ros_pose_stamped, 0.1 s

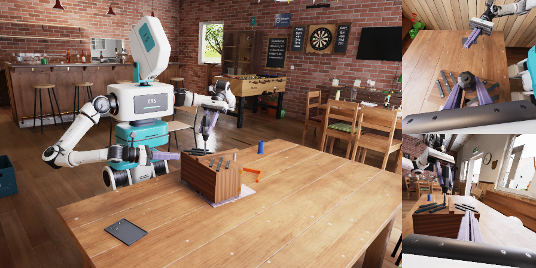R 461 -67 998, 43 90 -11, 90 -43 1, 2. L 417 135 1067, 15 -56 -82, -97 -26 0, 34. Base. Camera 1385 -744 1457, -72 63 -30, 65 76 4
right_pose: {position: {x: 0.4606, y: -0.0671, z: 0.9977}, orientation: {x: -0.629, y: -0.400, z: -0.564, w: 0.355}}
right_gripper: {position: 0.0016}
left_pose: {position: {x: 0.4173, y: 0.1346, z: 1.0670}, orientation: {x: 0.757, y: -0.579, z: 0.241, w: 0.184}}
left_gripper: {position: 0.0342}
base: {forward: 0.0000, left: 0.0000, turn_left: 0.000}

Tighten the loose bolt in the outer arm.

right_pose: {position: {x: 0.4609, y: -0.0670, z: 0.9974}, orientation: {x: -0.629, y: -0.400, z: -0.564, w: 0.355}}
right_gripper: {position: 0.0000}
left_pose: {position: {x: 0.4173, y: 0.1346, z: 1.0630}, orientation: {x: 0.757, y: -0.579, z: 0.240, w: 0.184}}
left_gripper: {position: 0.0243}
